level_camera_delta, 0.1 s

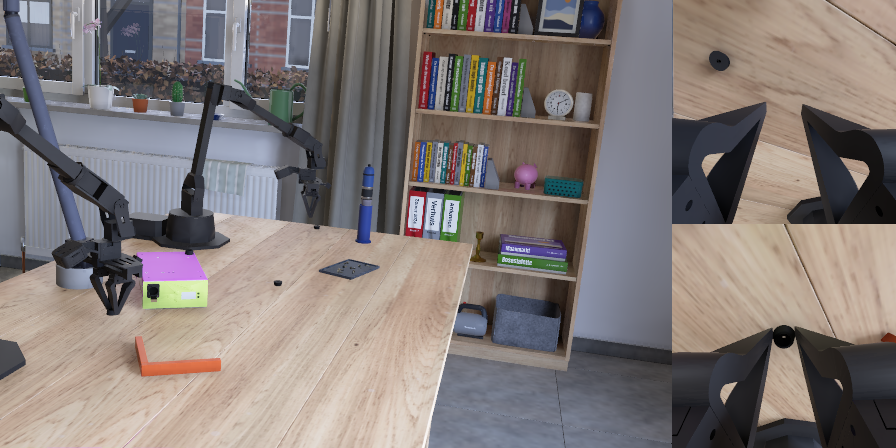R -395 501 1381, 0 100 0, 75 0 -66, 20. L -48 471 2257, 0 100 0, 13 0 -99, 32. Camera 1298, 2 22 98, 100 -7 0

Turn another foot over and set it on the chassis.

R500500500500500500496 L516503539500494500501
